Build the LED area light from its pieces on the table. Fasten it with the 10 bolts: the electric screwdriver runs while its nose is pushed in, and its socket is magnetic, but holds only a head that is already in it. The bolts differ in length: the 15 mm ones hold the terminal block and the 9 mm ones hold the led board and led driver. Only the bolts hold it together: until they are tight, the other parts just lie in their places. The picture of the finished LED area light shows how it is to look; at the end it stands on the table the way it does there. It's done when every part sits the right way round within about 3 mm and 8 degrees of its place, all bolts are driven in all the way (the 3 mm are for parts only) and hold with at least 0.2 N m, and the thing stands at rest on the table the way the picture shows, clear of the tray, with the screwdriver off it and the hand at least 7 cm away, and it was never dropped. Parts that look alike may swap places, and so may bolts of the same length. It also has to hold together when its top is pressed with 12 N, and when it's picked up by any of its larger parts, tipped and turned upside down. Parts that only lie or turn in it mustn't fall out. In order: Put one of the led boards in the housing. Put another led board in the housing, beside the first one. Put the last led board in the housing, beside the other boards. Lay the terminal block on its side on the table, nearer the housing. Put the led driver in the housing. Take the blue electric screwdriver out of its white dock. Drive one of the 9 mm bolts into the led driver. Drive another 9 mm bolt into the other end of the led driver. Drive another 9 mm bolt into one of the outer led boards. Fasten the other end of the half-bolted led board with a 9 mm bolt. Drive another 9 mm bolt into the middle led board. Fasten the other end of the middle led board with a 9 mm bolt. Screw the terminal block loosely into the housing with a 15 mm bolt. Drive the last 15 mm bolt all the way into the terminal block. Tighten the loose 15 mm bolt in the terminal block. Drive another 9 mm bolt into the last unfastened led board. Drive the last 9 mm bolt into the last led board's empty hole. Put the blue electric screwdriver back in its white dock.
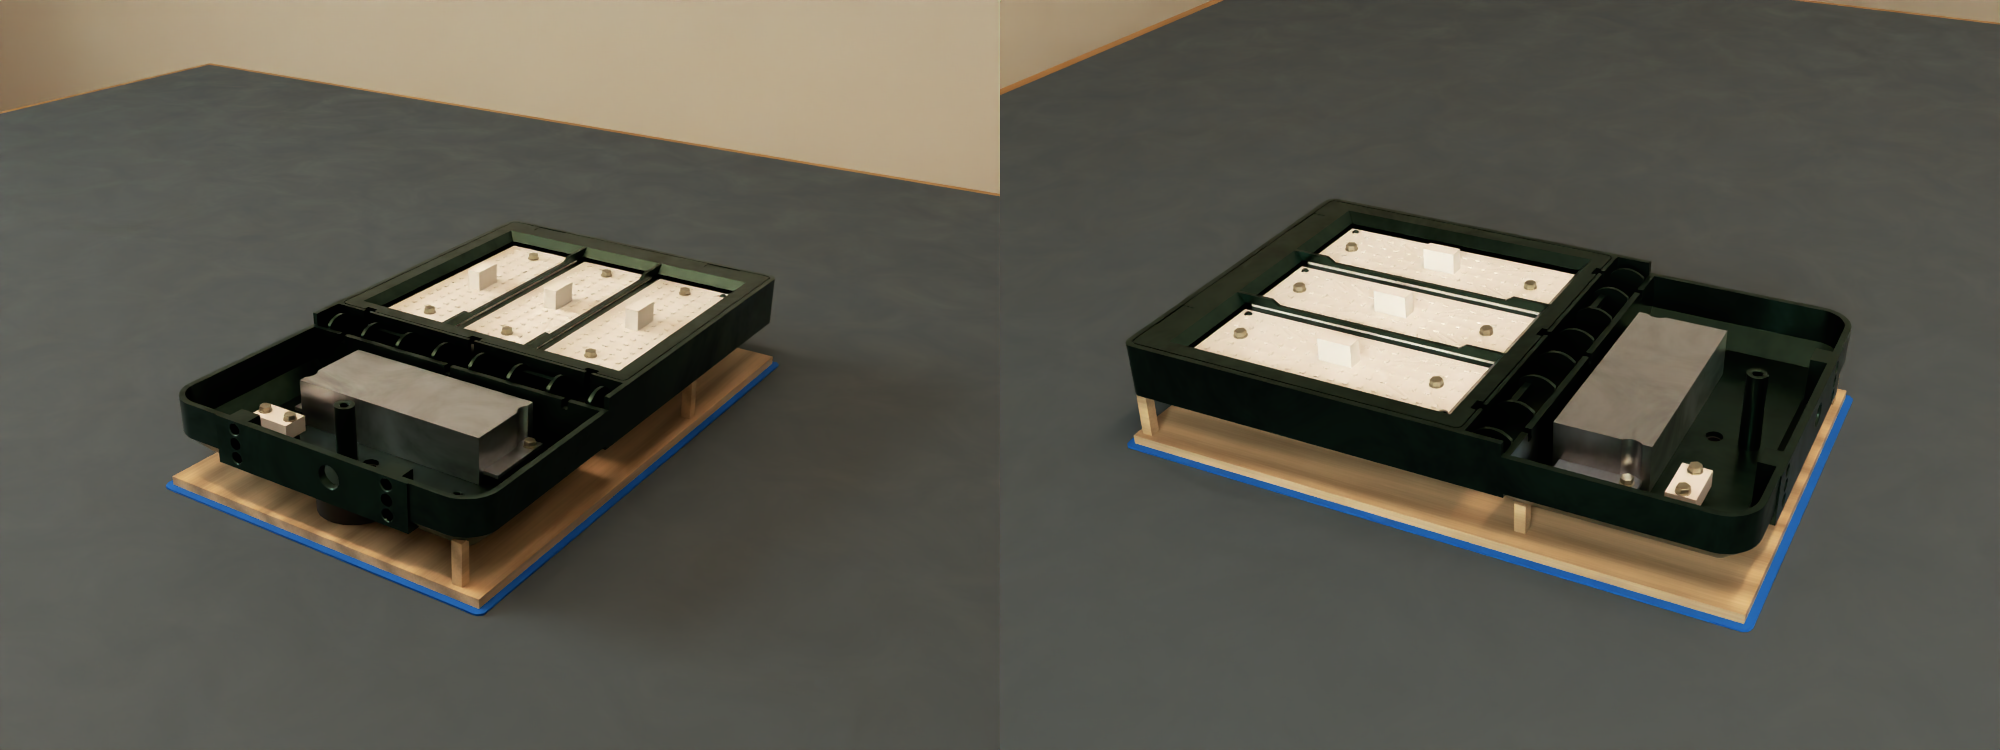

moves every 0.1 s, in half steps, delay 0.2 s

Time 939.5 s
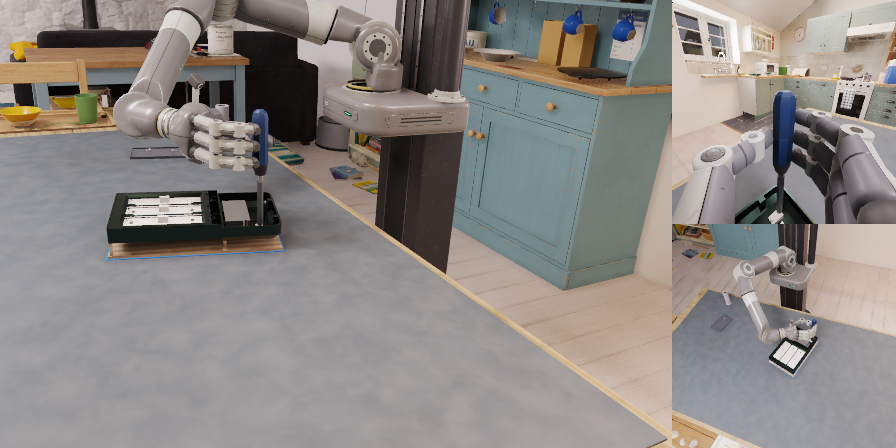C522 R465575523589500454454501411021t500476676i530520678m500520678r470520677e432515633

hold
hold
hold
hold
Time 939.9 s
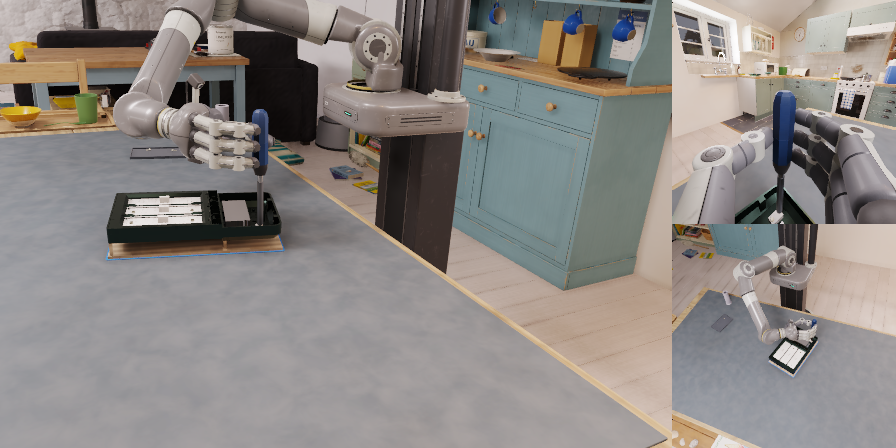C522 R465575523589500454454501411021t500476676i530520678m500520678r470520677e432515633

hold
hold
hold
hold
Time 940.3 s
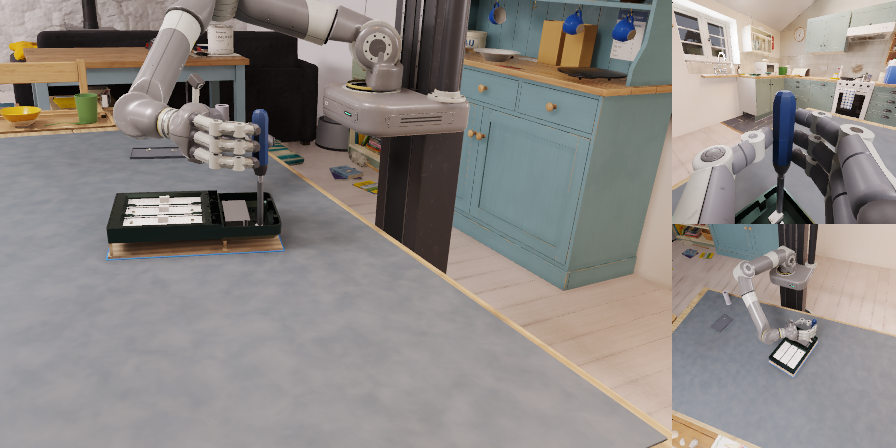C522 R465575523589500454454501411021t500476676i530520678m500520678r470520677e432515633

hold
hold
hold
Rm500486494
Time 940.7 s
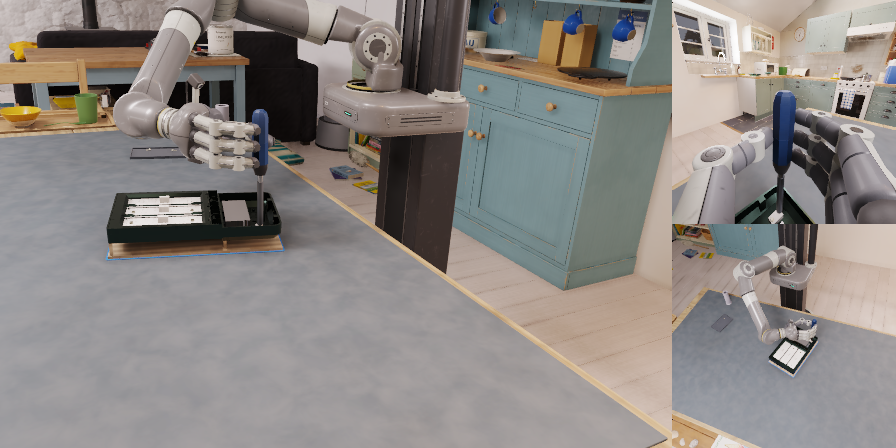C522 R465575523589500454454501411021t500476676i530520678m500520678r470520677e432515633

hold
hold
Rm500486495
hold
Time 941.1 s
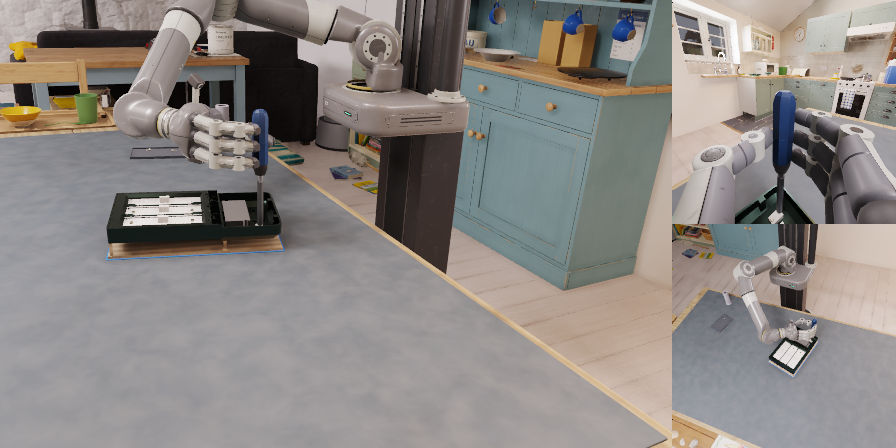C522 R465575523589500454454501411021t500475676i530520678m500520678r470520677e432515633

R500502500
R500504500
R500506500
R500508500
